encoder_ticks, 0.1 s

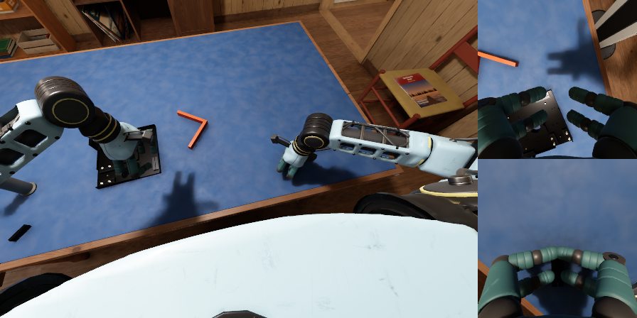R joints 23 69 -56 127 54 -71 93, 341 -236 768, 8 10 -99, 78 -62 0, 0, tips 19 -5 108, 19 5 108, -19 12 109, -19 -11 108. L joints 54 59 -59 124 84 -91 39, 378 175 910, -7 -19 -98, -94 33 0, 26, tips 19 21 109, 19 -21 109, -19 -21 109, -19 21 109. Torso joints 682. Base. Camera 114 -14 1361, 43 -10 -90, -22 -97 0
2306,2831,1411,3488,2667,1236,3106,0,19,-5,108,19,5,108,-19,12,109,-19,-11,108,2660,2723,1380,3453,3003,1009,2497,26,19,21,109,19,-21,109,-19,-21,109,-19,21,109,682,0,0,2048

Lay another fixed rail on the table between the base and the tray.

2334,2855,1427,3524,2710,1207,3113,0,19,1,103,19,-3,100,-19,1,101,-19,-1,100,2660,2724,1380,3454,3003,1009,2497,26,19,21,109,19,-21,109,-19,-21,109,-19,21,109,682,0,0,2048
